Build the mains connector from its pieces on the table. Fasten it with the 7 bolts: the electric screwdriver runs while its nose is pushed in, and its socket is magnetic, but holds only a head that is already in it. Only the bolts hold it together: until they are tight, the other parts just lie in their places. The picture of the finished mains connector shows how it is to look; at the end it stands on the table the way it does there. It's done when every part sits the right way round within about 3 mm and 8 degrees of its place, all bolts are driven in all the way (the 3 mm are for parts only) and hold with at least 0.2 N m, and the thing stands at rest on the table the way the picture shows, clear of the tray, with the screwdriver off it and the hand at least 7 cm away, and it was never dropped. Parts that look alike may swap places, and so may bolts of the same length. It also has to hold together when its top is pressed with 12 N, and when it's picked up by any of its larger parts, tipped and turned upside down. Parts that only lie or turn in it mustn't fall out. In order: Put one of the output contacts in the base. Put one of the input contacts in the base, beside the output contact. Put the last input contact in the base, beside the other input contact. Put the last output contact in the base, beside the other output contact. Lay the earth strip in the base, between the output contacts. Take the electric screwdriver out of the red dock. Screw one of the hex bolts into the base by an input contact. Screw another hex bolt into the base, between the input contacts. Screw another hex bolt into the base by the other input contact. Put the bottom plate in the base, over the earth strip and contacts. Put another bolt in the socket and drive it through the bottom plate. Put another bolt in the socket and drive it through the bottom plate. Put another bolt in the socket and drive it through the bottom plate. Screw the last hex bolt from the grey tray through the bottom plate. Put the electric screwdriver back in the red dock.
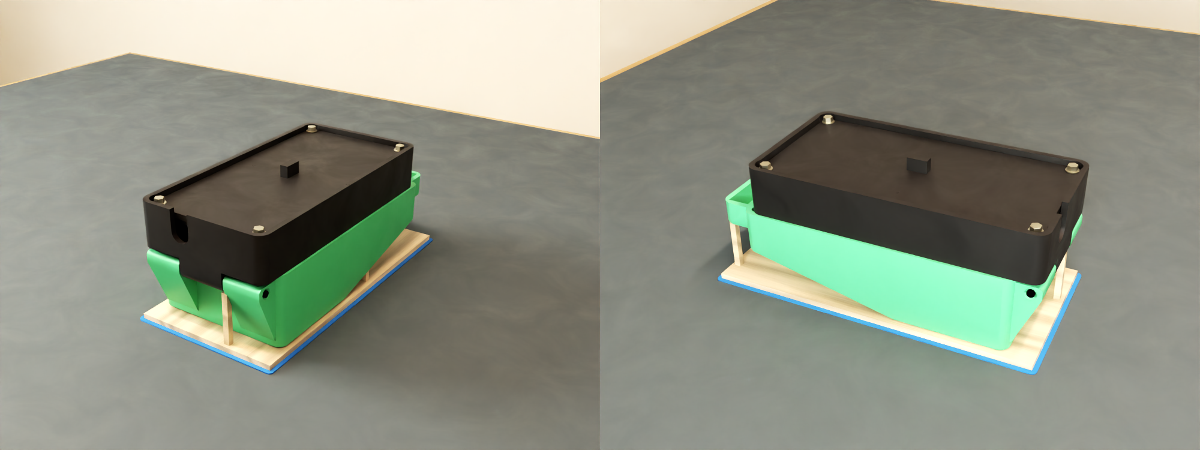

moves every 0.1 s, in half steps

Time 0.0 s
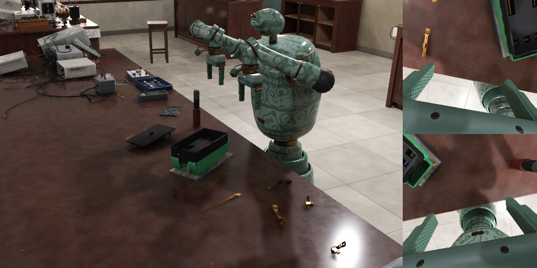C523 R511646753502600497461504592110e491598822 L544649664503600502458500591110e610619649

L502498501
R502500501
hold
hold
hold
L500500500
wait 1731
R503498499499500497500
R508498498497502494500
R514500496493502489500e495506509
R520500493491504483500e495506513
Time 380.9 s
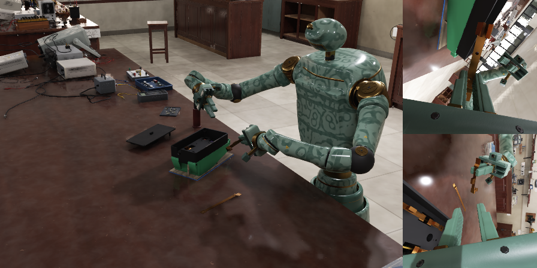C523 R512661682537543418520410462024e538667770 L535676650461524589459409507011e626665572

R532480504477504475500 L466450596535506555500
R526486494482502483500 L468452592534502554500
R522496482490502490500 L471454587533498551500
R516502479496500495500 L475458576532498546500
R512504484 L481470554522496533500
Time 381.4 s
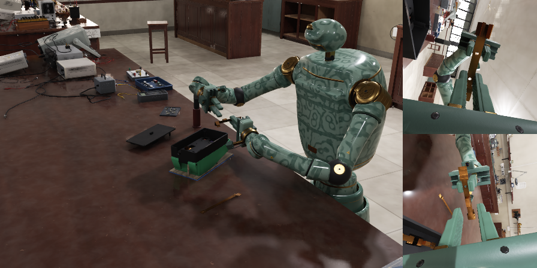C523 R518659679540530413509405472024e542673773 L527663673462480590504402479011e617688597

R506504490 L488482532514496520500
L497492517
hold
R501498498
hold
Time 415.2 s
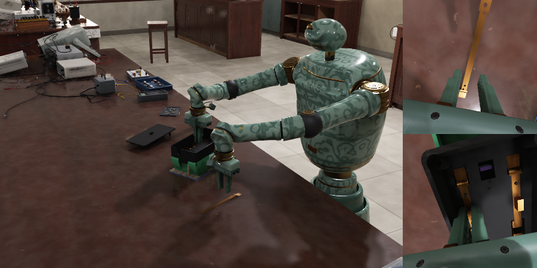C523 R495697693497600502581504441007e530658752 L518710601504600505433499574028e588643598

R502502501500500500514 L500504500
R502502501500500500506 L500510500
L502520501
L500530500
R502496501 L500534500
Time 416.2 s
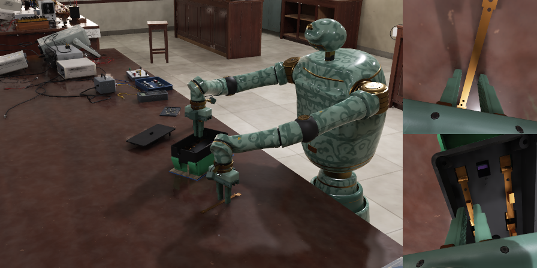C523 R495688692497600501581503441013e529653753 L518721601505600504433500574028e587649603

R500444500
R500464500
R500482500
hold
R502496501
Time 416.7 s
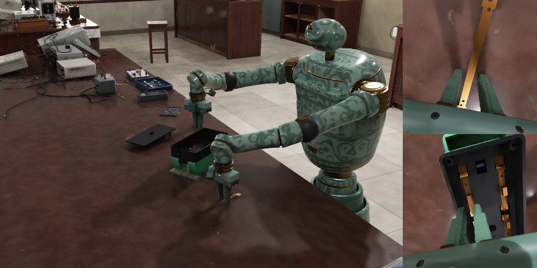C523 R495682692497600501581503441013e528648752 L518721601505600504433500574028e587649603

R502498501
L502498501500500500473
hold
hold
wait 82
L500492500
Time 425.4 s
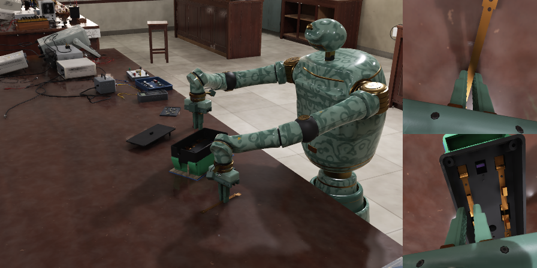C523 R495682692497600501581503441013e528648752 L518721601505600504433500574010e587649603

L500480500
L503464499e503474483
L503450499
L503436499
L502430501
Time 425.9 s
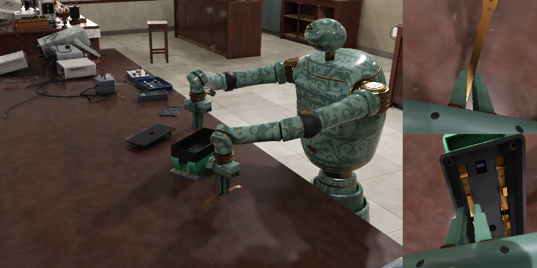C523 R495682692497600501581503441013e528648752 L518710601504600504433500574010e588643599

L502422501
L502420501
L502422501
L501426498
L500442500
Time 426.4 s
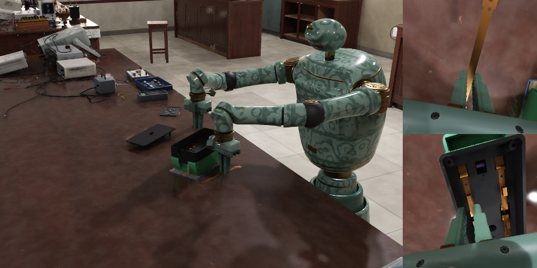C523 R495682692497600501581503441013e528648752 L518690600504600504433500574010e589632596

L502460501
L502480501
hold
hold
hold
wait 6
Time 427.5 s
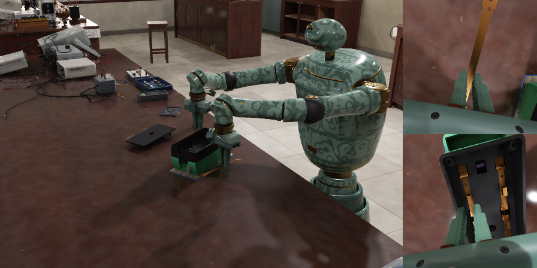C523 R495682692497600501581503441013e528648752 L518684601505600504433500574010e589630597

B500493499
B501482496
L499496506500500500500 B501470493
B502458490
B502450489
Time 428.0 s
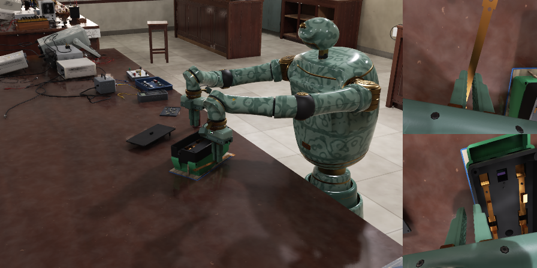C523 R489682706497600501580503440013e523648766 L510684614505600505434500575010e581630609

B502444488
B502440487
B502441487
B502445488
B502451489
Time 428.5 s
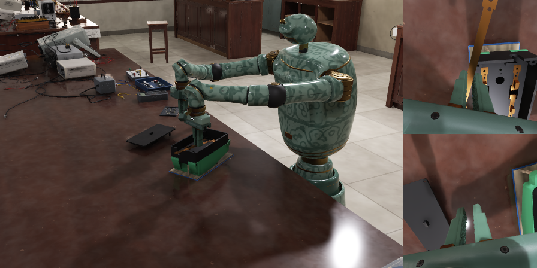C523 R476682742497600501577503436013e513648799 L492684649505600504438500578010e563630640

B502460491
B501472494
B500485497
B501491498
B502487497
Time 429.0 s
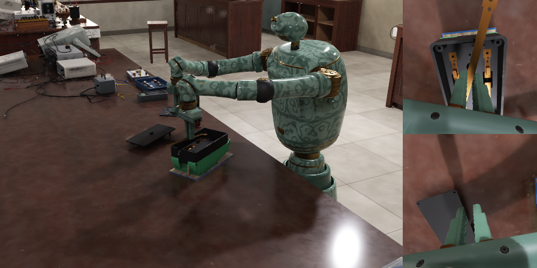C523 R471681757497600501576503435013e508648814 L486684664505600504439500579010e555629654

B503475495
B505463492
B506453489
B506445488
B507440487
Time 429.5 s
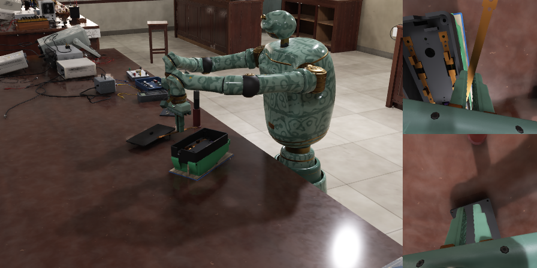C523 R461682782497600501573503432013e501648838 L473684688505600504442500581010e543630675

B508439487
B507442487
B506449489
L505498496 B505456491
B504467493
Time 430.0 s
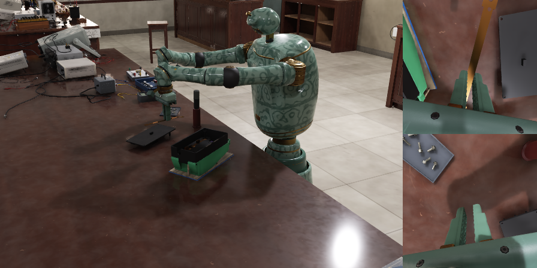C523 R450682816497600501570503429013e492648869 L457684721505600504445500584010e526629706

B503481495
hold
hold
hold
hold
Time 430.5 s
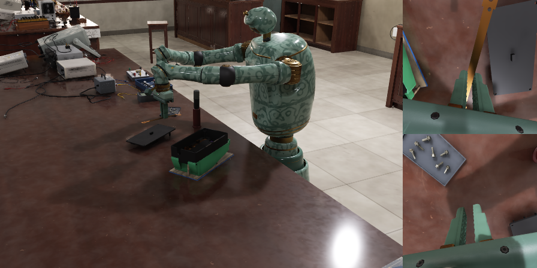C523 R448682821497600501570503428013e490648875 L455684727505600504446500584010e524630711

hold
hold
hold
hold
hold
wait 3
